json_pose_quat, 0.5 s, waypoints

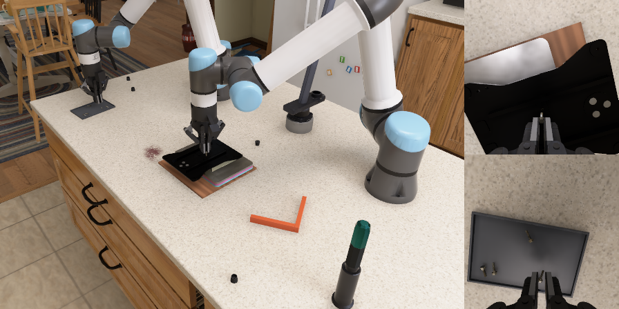R 511 -614 52, -1 0 -100, -96 -28 1, 8. L 432 -10 95, 0 -1 -100, 96 -29 0, 5. Camera 1036 817 761, -54 -62 -57, -76 65 1
{"right": {"position": [0.511, -0.614, 0.052], "rotation": [0.001, 0.800, -0.600, -0.003], "gripper": 0.008}, "left": {"position": [0.432, -0.010, 0.095], "rotation": [0.002, 0.803, 0.596, -0.004], "gripper": 0.005}}

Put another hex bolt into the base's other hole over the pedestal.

{"right": {"position": [0.511, -0.614, 0.045], "rotation": [0.001, 0.804, -0.595, -0.003], "gripper": 0.009}, "left": {"position": [0.433, -0.010, 0.090], "rotation": [0.003, 0.804, 0.595, -0.003], "gripper": 0.000}}
